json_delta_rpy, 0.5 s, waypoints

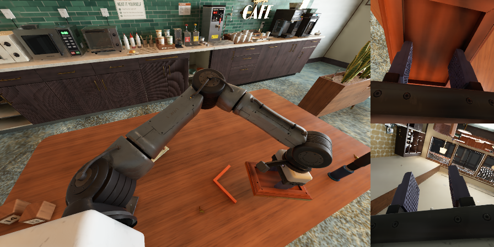R 480 -578 217, 88 -37 -30, 21 87 -44, 45. L 554 170 214, -1 0 -100, 36 93 0, 55. Base. Head 74 44. Camera 183 79 663, 20 69 -69, 96 -28 0

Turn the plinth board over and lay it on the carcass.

{"right": {"position": {"x": 64.5, "y": 102.9, "z": 12.9}, "rotation": {"roll": -11.2, "pitch": -5.9, "yaw": 19.7}}, "left": {"position": {"x": -9.3, "y": -64.6, "z": 28.3}, "rotation": {"roll": 0.2, "pitch": -0.1, "yaw": 3.7}, "grip": 0.67}, "head": {"pan": -0.1, "tilt": 0.0}}
